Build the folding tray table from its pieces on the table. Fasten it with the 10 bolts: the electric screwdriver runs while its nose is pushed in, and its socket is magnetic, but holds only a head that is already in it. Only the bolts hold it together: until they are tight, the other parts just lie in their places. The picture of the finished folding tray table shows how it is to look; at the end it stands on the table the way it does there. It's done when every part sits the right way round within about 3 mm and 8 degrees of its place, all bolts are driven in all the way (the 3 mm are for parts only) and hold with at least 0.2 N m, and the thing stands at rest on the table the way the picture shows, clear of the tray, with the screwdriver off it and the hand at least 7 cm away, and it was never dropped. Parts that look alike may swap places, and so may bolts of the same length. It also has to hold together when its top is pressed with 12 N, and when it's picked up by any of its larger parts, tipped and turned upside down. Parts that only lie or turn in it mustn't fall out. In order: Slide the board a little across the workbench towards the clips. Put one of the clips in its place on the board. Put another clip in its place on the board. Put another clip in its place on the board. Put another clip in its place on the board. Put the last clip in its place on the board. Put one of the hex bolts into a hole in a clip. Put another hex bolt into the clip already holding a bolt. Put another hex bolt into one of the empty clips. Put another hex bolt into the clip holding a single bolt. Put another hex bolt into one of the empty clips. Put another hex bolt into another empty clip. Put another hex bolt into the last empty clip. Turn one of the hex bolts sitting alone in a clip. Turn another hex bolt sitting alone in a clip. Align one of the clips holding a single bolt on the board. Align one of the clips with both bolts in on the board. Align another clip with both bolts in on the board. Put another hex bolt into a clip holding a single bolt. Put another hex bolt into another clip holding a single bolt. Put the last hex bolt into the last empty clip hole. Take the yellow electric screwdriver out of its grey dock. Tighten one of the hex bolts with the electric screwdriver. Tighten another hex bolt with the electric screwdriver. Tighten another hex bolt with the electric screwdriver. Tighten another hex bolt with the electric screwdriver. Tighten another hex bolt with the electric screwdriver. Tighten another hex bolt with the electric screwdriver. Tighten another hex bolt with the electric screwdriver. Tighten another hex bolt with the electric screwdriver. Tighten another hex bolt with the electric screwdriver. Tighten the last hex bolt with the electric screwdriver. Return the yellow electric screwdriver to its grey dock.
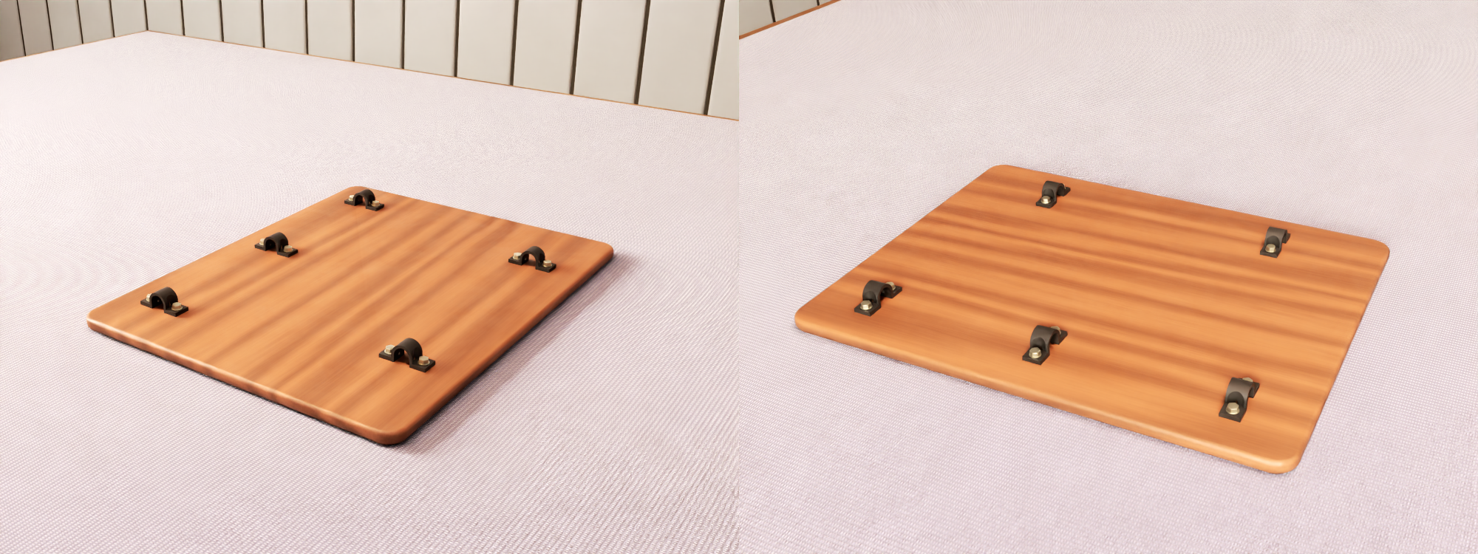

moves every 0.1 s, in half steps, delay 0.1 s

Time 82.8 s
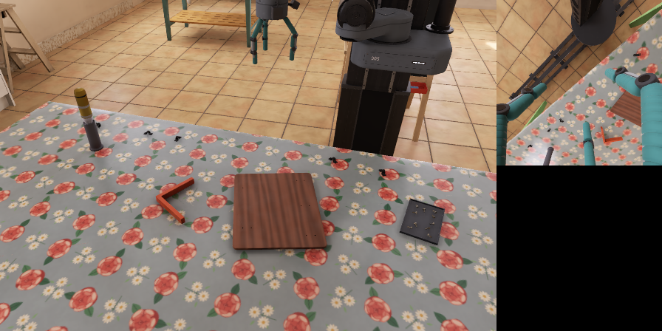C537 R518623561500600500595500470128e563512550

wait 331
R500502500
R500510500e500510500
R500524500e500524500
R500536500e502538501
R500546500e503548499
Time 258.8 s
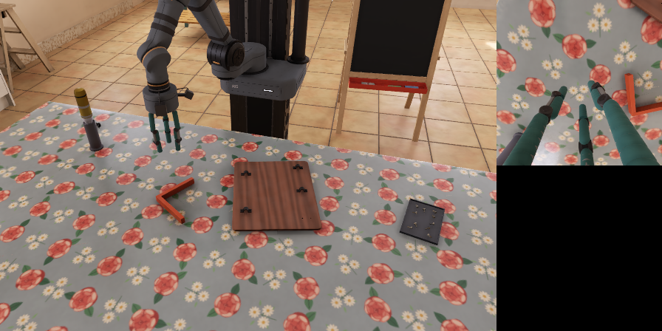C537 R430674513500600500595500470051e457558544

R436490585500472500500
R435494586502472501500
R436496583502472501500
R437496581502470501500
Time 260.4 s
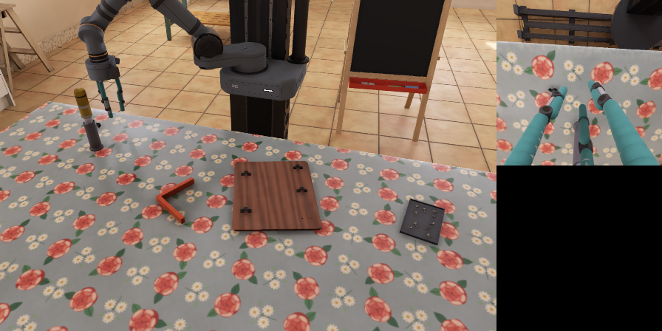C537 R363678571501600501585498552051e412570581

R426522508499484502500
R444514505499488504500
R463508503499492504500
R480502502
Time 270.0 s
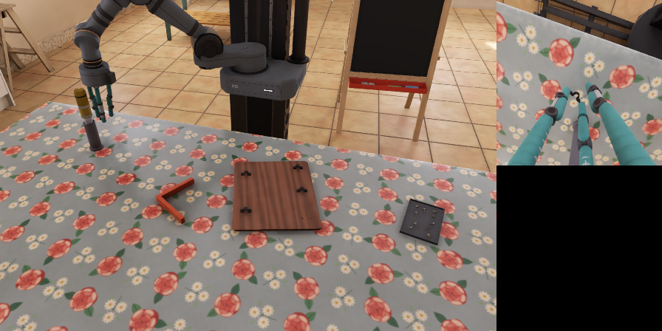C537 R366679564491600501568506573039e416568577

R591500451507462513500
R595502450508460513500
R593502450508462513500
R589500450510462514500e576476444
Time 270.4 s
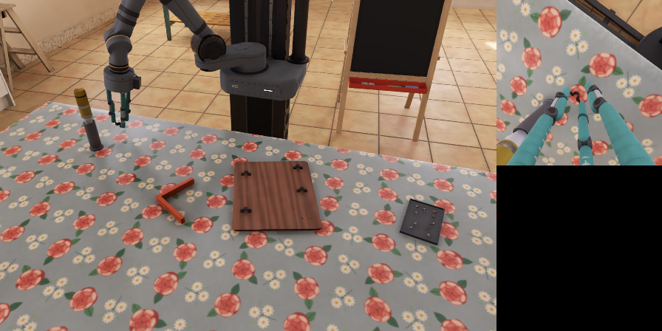C537 R386679553479598501543508590039e433559568

R583500455511464512500
R578500458511468512500
R573500462511470512500
R570500463511472512500
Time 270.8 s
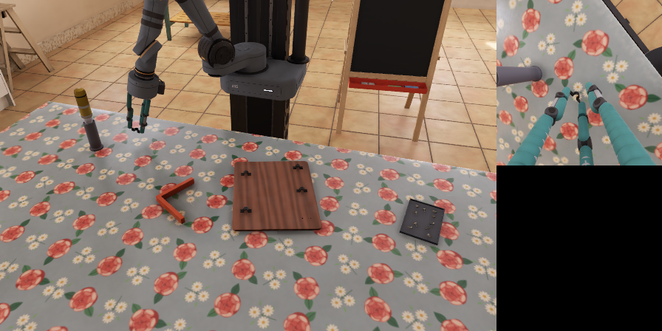C537 R403679544469595501518505598039e449556557

R573500460513470512500e591502445
R578500458515468513500
R585502456518468516500
R586504452518466516500
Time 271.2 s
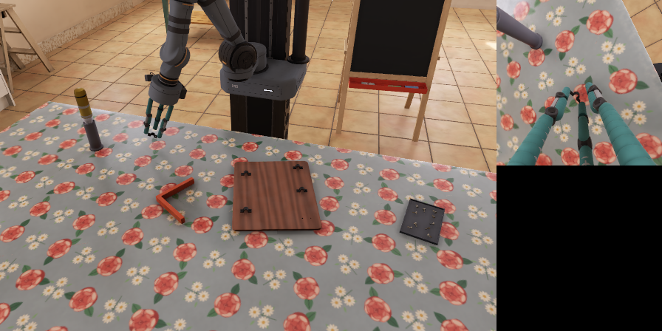C537 R420679535460592502495496600039e469556546

R589502450518464516500
R590500453520464515500e599514460
R590500453522466515500e598518462
R591502451522466515500e596522461
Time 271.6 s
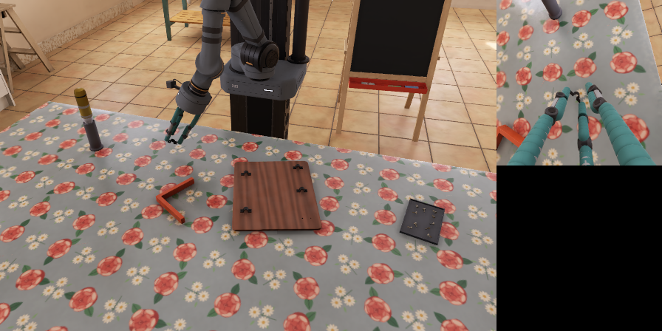C537 R439679525449586502471480593039e489560537

R592502449523466514500e599522464
R592498447523466514500e600522469
R594498448523468514500e599526471
R594502448525468514500
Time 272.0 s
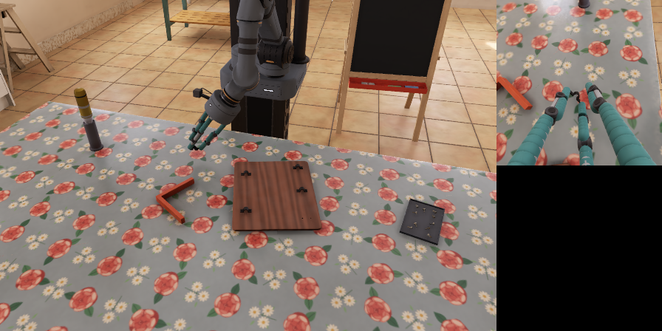C537 R462679512438578503451458576039e511565531

R592502449527470515500
R589500450527470515500
R586500452527470515500
R586500452527470513500
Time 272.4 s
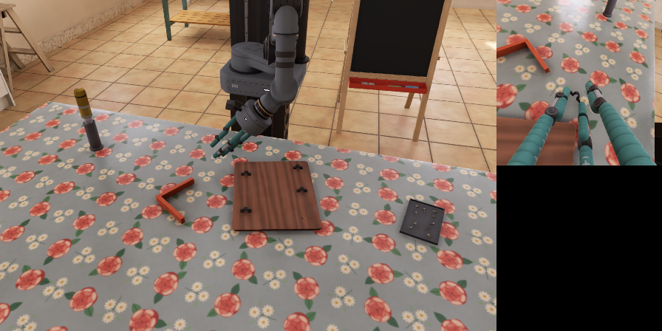C537 R479679503429571503443440557039e530572522

R590500447529472513500
R593498443531474514500
R591498445531474514500
R586500447529474513500
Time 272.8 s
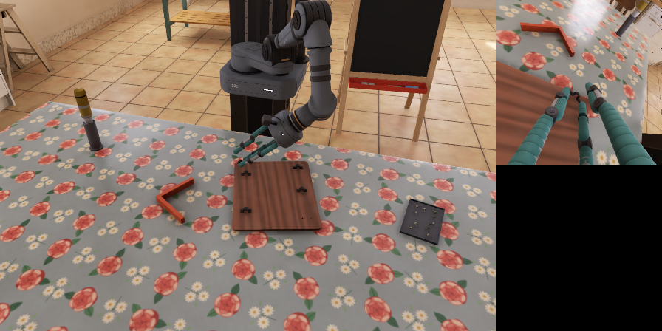C537 R502678490420560504442422526039e547582517

R576504453527478513500
R566510458526480510500
R548516469520484509500
R529522482513490506500
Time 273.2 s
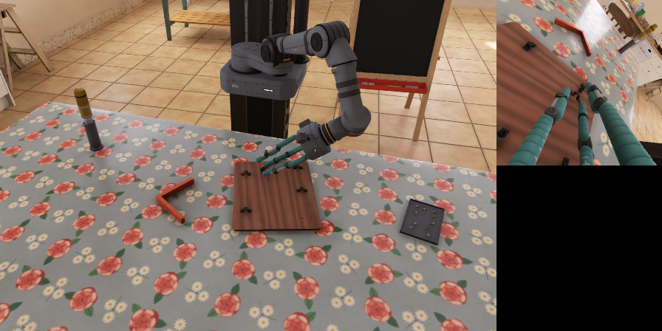C537 R515681483415553504447415504039e558595514

R512524489
R502522494
R499514497
R498506499
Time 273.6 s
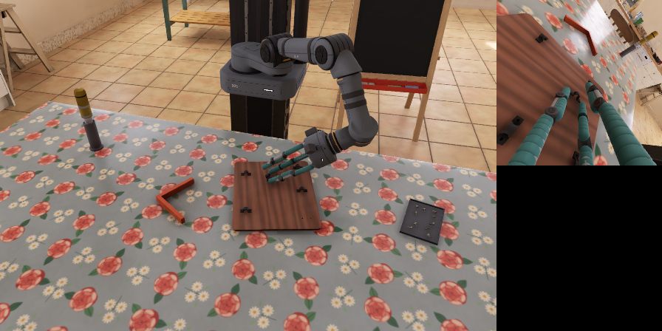C537 R516685482415553504448415503039e560601513

hold
hold
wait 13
R500502500
hold
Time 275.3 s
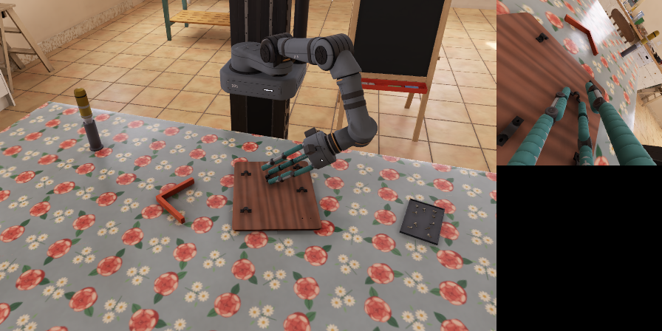C537 R516685482415553503447415503039e560601513

hold
hold
hold
hold
hold
hold
hold
hold
R500502500
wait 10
R500500500500500500514
R500500500500500500511
hold
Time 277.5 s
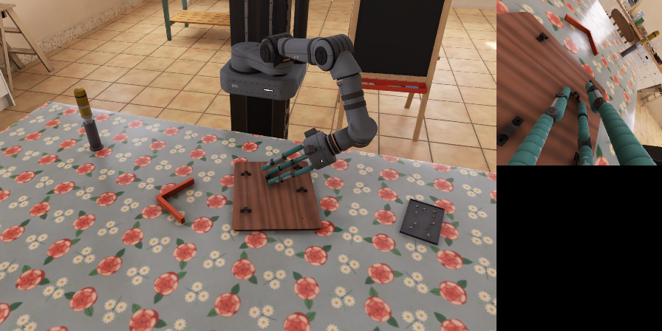C537 R516685482415553503447415503041e560601513

hold
hold
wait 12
R502500501
R504490499
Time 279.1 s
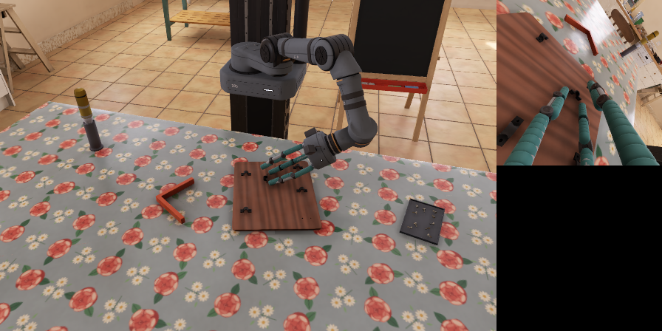C537 R516685482415553503448415503049e560601513

R507476498
R509460497491506495500
R512454495480512491474
R509464497468522488500e487456521
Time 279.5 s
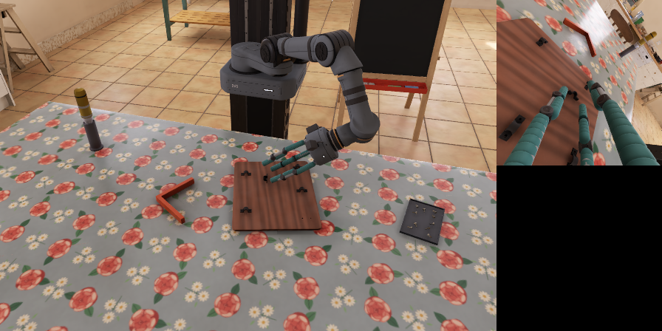C537 R518679482416555503445417509050e559594515

R502482501461530484500
R497494501457536482500
R496500501454540481500
R496504499454542479500
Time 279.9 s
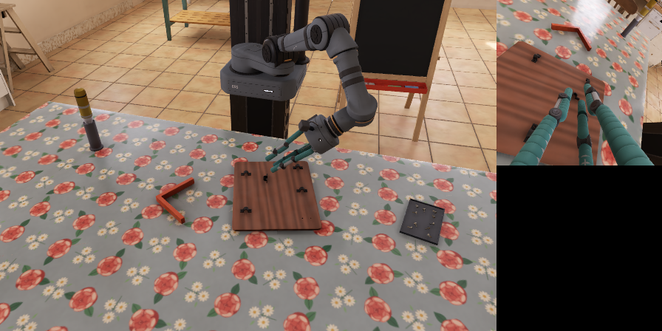C537 R518675482426568503443435550024e554585519

R498504499455544477500
R496502499457548478500
R496502499461550477500
R496502499463550478500
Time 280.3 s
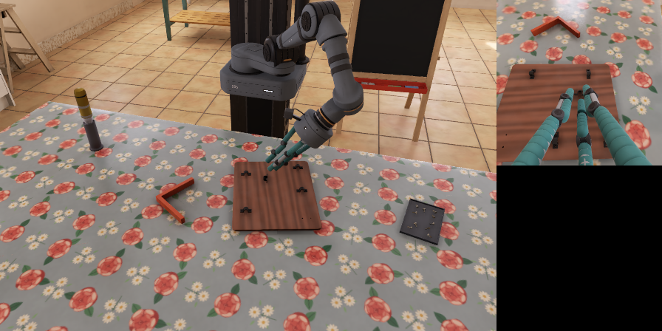C537 R517676482438578502455462581024e547578521

R496502499465552478500
R498502499465554477500
R497504497467556477500
R496504499472556476500e470488516
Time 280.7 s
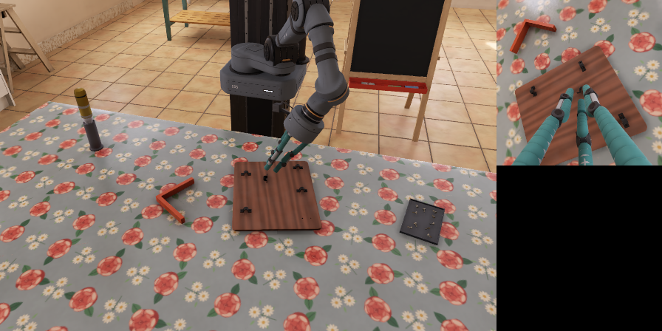C537 R517676481453588502488492599024e540573524

R494506498476556478500
R496504499478558478500
R494504498480560477500
R494506498483560476500
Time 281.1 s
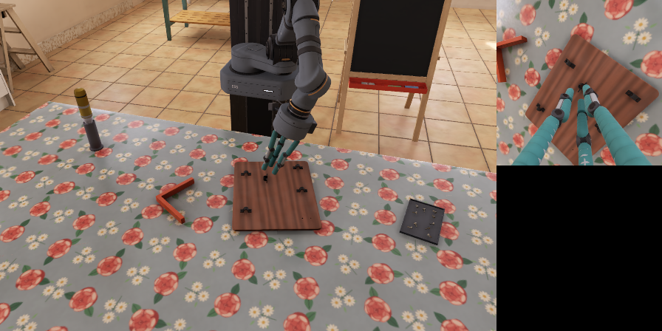C537 R516678481470595501531508595024e533571527

R496504499484560476500
R498504499486560477500
R496504499490558478500
R496504499494548479500
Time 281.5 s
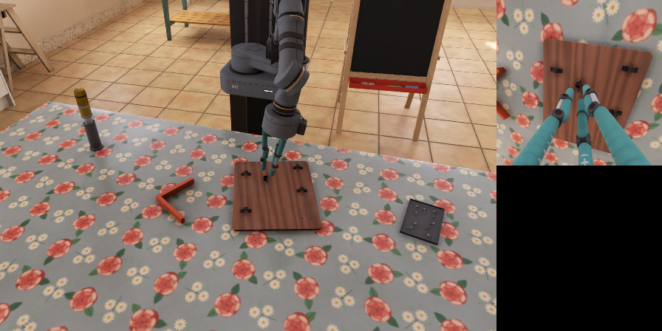C537 R515679481487599500571509570024e526569527

R497504497497538482500
R499502497497528489500
R499502497500520494500
hold
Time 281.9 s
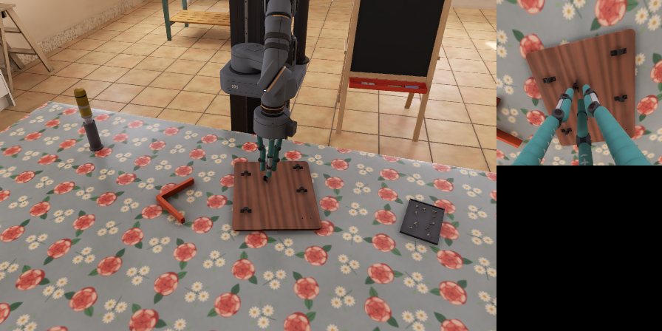C537 R515679481498600500587502549024e522569527

R500500500501502498500
hold
hold
hold
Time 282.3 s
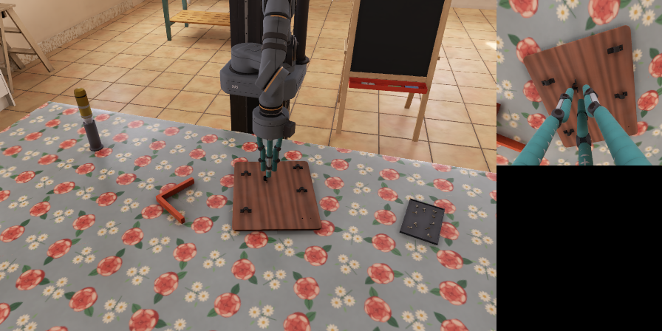C537 R514679481500600500589500546024e521569527

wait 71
R499500502
R497500501 B500501500
R496500501 B500502500
R495500503 B500503500
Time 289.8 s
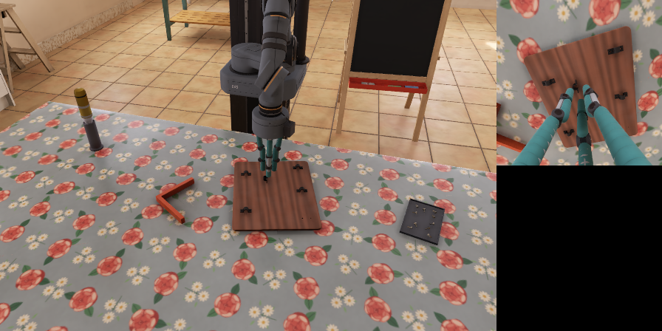C537 R514679481500600500589500546024e521569527

R493500502 B500504500
R491500503 B500505500
R489500503 B500506500
R488500505 B500507500
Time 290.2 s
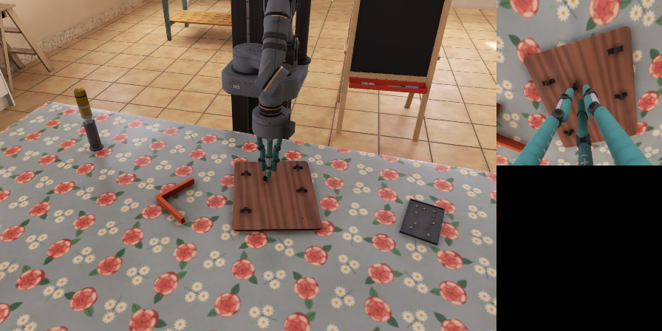C537 R514679481500600500589500546024e522569526

R486500504 B500507500
R484500505 B500508500
R484500505 B500509500
R481500507 B500510500
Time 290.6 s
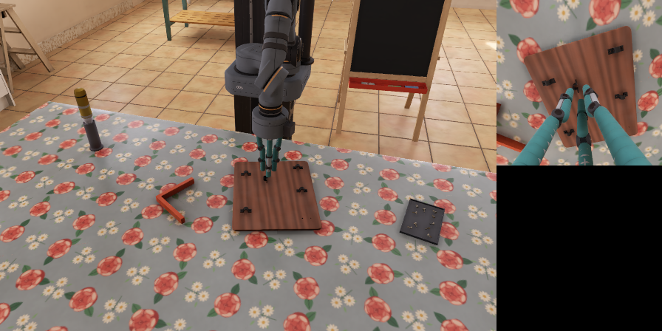C537 R515679481500600500589500546024e524569526

R481500507 B500511500
R479500508 B500511500
R477502507 B500512500
R475500507 B500513500
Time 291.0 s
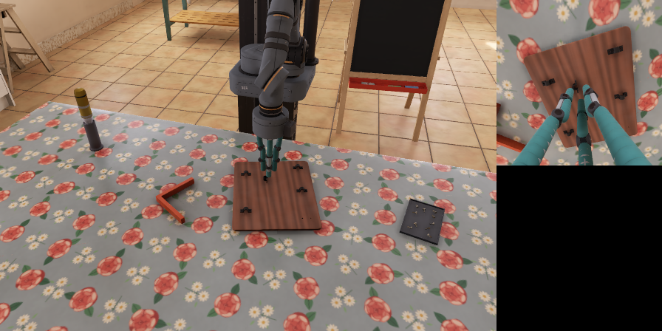C537 R514680481500600500589500546024e525568525

R475500507 B500514500
R474500509 B500514500
R472500510 B500514500
R472500510 B500515500
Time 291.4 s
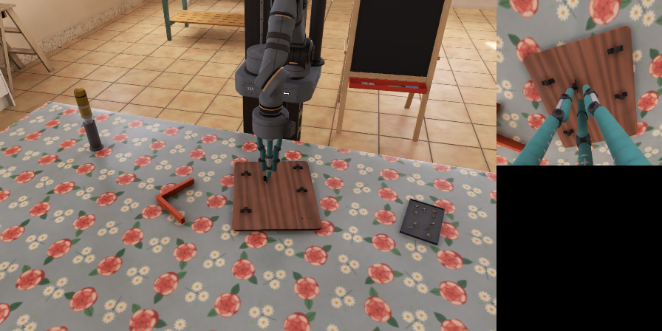C537 R514679481500600500589500546024e528567523

R472500510e487502507 B500516500
R472500510 B500516500
R470500509 B500516500
R465500510 B500517500
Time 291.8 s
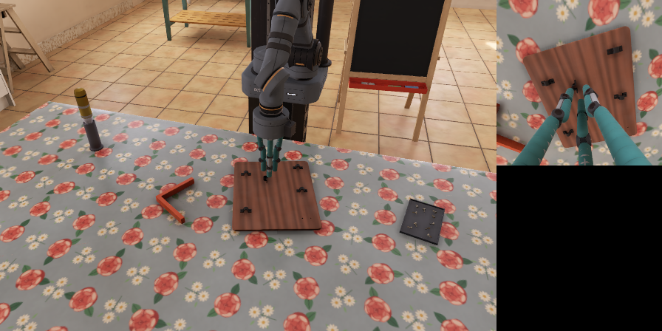C537 R515679481500600500589500546024e531567522

R468500509 B500517500
R470500509 B500517500
R469500511 B500517500
R467500511 B500517500
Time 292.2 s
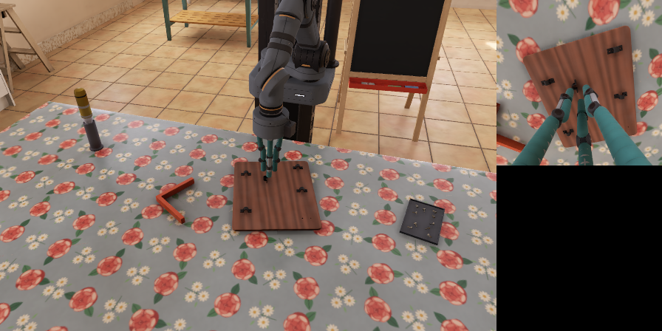C537 R515679481500600500589500546024e534567521

R467500511 B500517500
R467500511 B500518500
R467500511 B500518500
R467500511 B500517500
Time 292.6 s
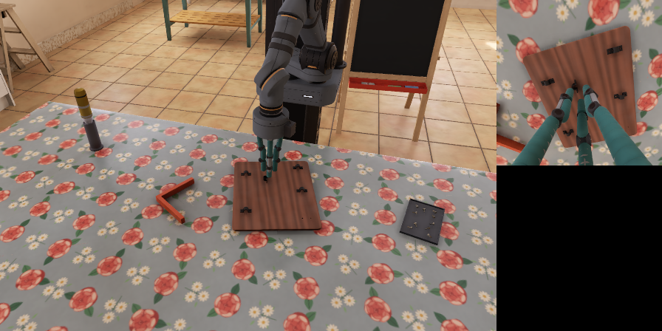C537 R515679481500600500589500546024e537567519

R467500511 B500517500
R467500511 B500517500
R470500509 B500517500
R470500509 B500516500
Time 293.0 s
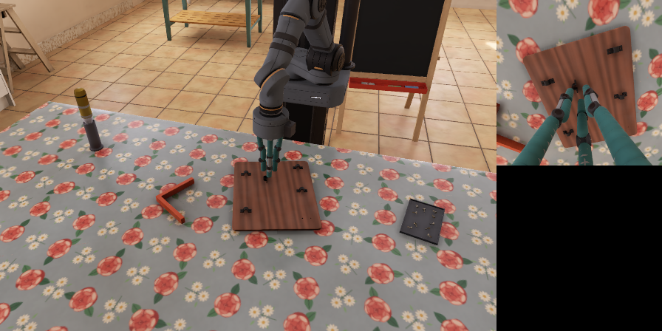C537 R515679481500600501589500546024e539567517

R470500509 B500516500
R472500510 B500515500
R472500510 B500515500
R472500508 B500515500
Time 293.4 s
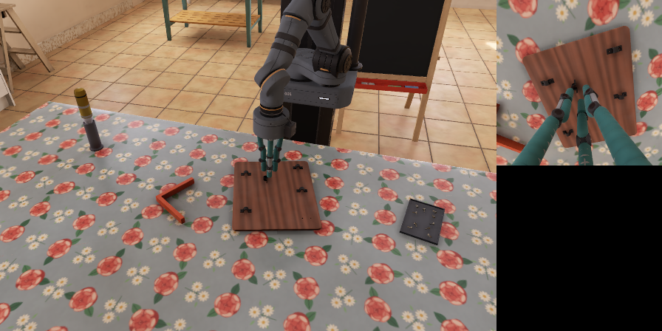C537 R515679481500600501589500546024e542567516

R472500508 B500514500
R474500509 B500513500
R476500509 B500513500
R477500507 B500512499
